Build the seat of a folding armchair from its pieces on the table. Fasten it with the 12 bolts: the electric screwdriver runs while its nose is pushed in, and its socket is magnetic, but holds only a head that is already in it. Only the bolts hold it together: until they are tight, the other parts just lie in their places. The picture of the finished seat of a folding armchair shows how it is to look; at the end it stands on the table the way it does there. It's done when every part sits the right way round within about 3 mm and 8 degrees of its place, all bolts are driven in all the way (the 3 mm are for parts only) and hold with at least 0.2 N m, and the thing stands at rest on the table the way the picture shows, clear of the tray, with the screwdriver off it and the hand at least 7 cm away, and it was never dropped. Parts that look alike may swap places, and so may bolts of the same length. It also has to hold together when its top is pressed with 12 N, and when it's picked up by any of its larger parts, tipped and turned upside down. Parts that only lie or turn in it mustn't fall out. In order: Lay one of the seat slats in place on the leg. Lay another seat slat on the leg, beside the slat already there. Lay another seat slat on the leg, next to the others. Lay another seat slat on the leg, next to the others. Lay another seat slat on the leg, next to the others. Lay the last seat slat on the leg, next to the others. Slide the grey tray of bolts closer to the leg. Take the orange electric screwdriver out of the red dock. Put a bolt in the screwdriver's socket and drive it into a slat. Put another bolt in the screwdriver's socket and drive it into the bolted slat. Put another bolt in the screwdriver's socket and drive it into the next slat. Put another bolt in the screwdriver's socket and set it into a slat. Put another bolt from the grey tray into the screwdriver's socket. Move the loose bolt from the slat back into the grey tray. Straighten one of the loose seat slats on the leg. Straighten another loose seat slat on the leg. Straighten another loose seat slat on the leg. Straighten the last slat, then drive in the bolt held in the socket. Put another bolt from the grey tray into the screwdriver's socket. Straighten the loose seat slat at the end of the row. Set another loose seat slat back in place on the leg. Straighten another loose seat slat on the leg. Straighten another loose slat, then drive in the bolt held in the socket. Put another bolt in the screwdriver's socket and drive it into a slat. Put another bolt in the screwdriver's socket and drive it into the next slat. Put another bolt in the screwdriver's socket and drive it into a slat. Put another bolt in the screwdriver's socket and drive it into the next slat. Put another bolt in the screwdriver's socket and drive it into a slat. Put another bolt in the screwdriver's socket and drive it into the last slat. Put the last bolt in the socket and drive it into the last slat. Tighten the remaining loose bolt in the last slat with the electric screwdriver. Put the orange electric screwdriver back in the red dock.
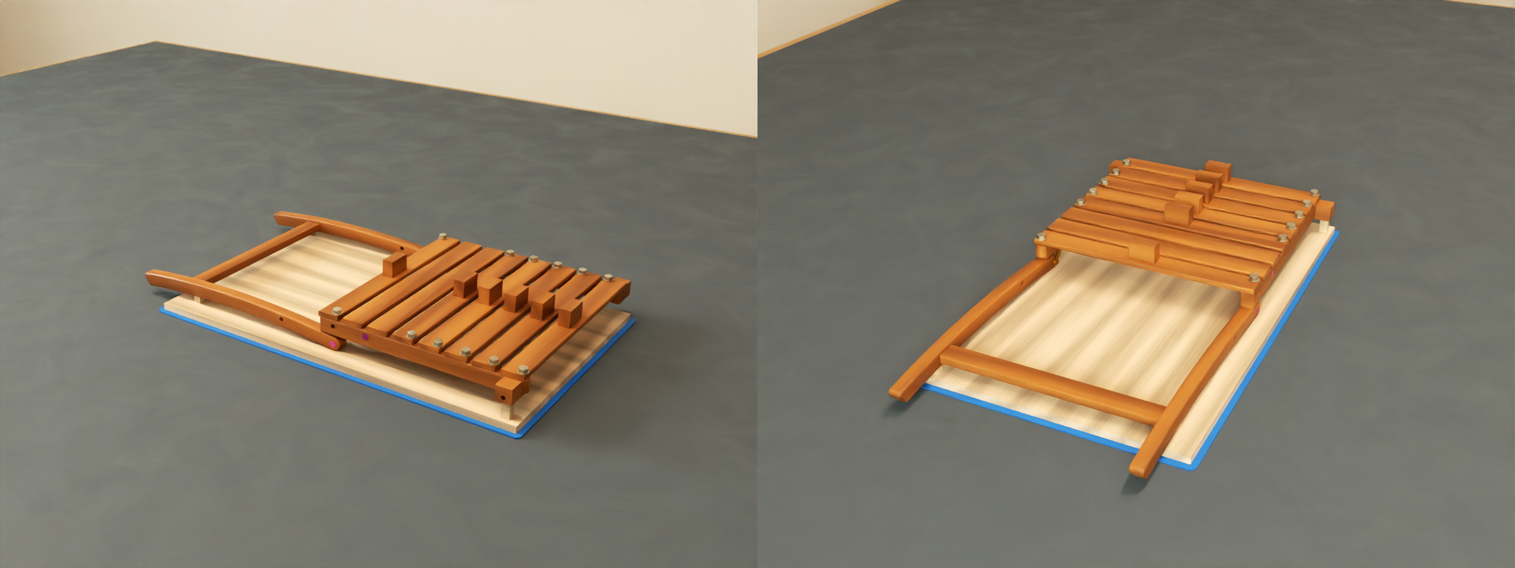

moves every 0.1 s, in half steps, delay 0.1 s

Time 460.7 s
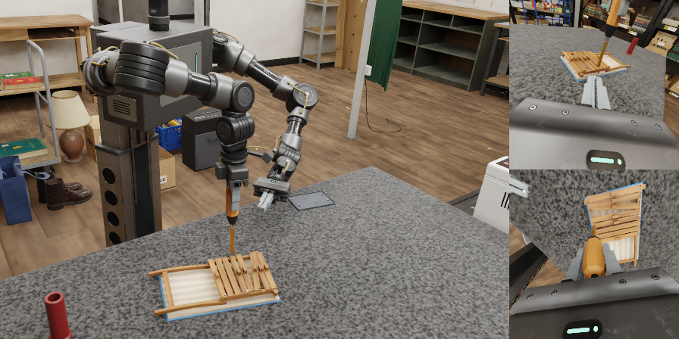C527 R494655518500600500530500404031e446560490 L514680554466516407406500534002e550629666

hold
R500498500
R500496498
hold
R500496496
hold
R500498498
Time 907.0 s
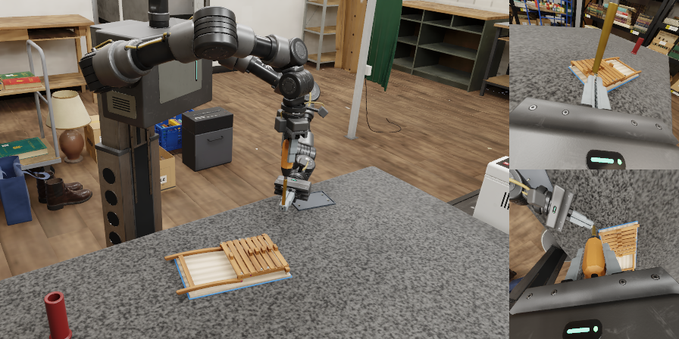C527 R531638556497600499536500407032e480548531 L531680558466517408406500535002e552625669

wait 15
R500498502
R499494508
R497492512
R497496510
R498500504
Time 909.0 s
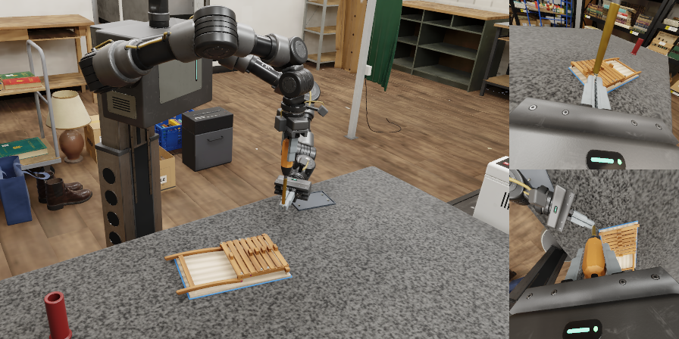C527 R531637557497600498536500407032e480548532 L531679558466516408406500535002e552625669

R498502498
R498500496
R502498496
R504498500
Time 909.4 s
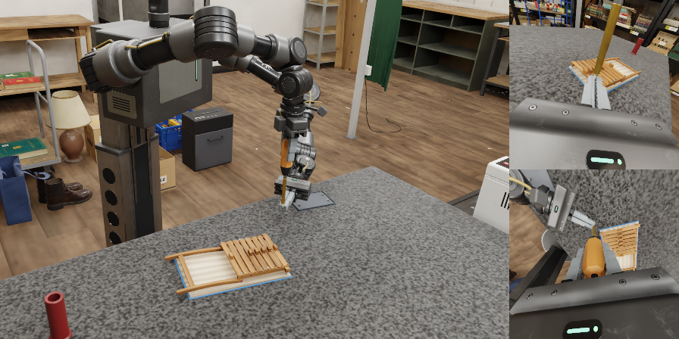C527 R531638557497600499536500407032e480548531 L531680558466516408406500535002e552625670

R502498504
R497498506
R494498499
R494500495
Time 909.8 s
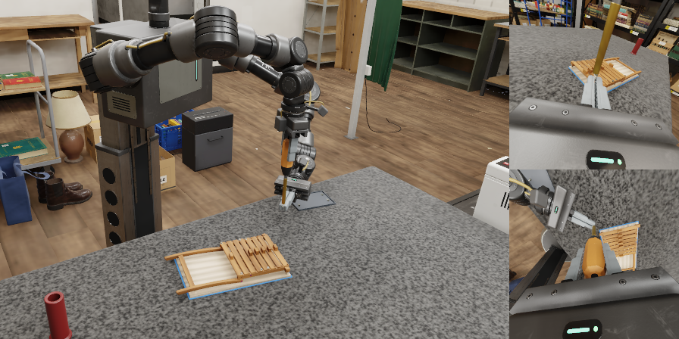C527 R531638558497600498536499407032e480548532 L531679558466516408406500535002e552625670

R500500496
R504500500
R501500506
R497500508
